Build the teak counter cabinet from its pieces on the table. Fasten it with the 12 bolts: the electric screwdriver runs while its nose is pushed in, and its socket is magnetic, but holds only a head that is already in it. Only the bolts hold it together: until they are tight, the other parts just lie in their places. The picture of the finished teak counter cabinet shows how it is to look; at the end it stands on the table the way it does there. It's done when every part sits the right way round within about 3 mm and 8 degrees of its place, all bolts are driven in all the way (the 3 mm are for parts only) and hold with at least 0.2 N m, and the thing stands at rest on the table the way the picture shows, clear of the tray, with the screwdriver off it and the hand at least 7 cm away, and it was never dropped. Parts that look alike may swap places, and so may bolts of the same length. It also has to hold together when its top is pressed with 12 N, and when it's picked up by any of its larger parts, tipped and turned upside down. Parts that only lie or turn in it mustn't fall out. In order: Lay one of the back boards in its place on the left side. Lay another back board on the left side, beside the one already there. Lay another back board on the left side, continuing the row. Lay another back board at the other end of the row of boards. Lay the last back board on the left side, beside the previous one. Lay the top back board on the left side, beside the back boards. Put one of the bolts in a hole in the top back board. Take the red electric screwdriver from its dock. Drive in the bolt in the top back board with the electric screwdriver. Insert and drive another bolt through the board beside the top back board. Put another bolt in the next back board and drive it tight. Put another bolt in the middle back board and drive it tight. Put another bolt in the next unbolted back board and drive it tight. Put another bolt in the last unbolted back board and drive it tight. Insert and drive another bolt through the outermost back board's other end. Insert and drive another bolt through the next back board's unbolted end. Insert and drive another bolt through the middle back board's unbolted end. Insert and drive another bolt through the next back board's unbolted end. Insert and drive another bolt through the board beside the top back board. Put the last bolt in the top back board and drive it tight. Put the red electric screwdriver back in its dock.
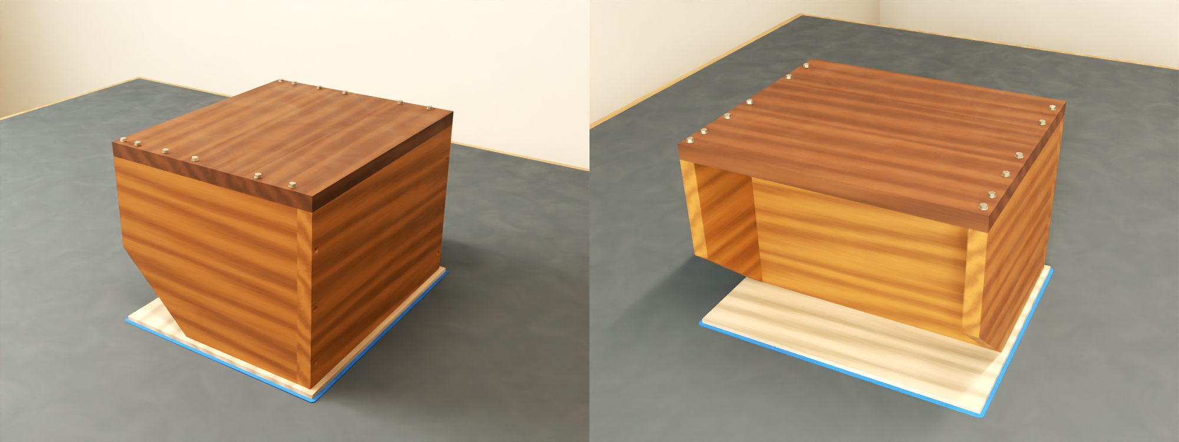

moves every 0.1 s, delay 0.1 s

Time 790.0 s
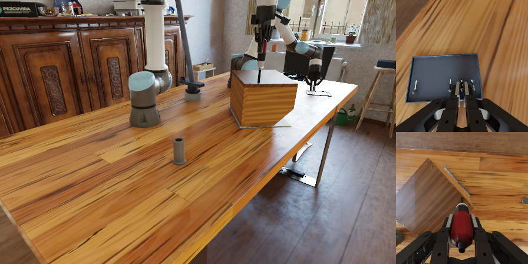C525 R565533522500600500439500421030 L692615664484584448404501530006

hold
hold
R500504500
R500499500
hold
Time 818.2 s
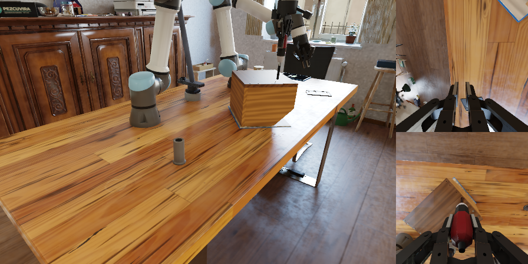C525 R585528522501600500440500420030 L650564607531592477430538560013

L529524535493495510500
L529525535493495510500
L530524536493495510500
L530524536493495510500
L528524534494495510500
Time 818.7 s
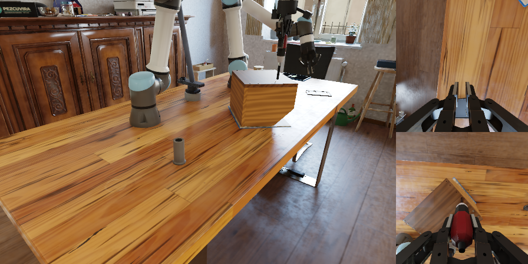C525 R585528522501600500440500420030 L666577626515593466418531548013

L528525535494494511500
L529524534494494510500
L530524534495495511500
L530522533495496511500
L530523534495495511500
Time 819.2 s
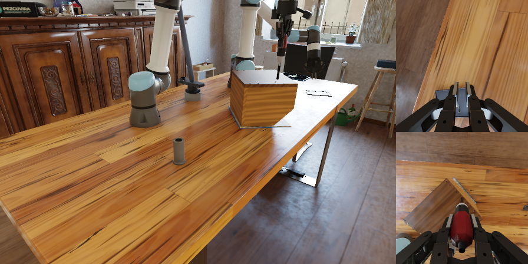C525 R585528522501600500440500420030 L680589642502591458409520537013

L528523532496495511500
L525524529496496510500
L520524525497497508500
L515524521497497506500
L511519514498498504500
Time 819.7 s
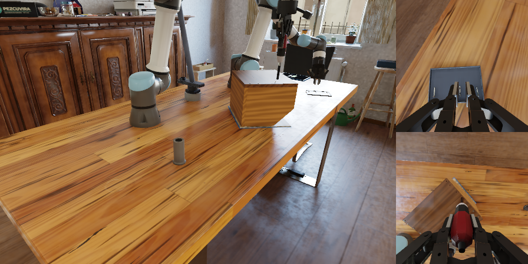C525 R585528522501600500440500420030 L695603660487585449404503529013

L507516508499498503500
L503511502
L500507501
hold
hold
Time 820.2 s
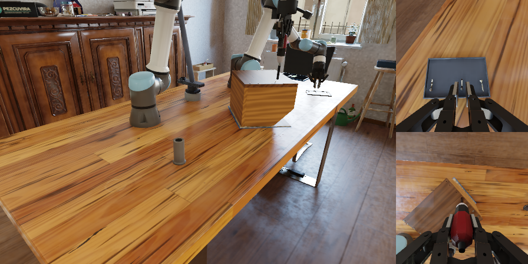C525 R585528522501600500440500420030 L697610663485584448404500527013

hold
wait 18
L501502500
L501504499
L500505499
L500505500
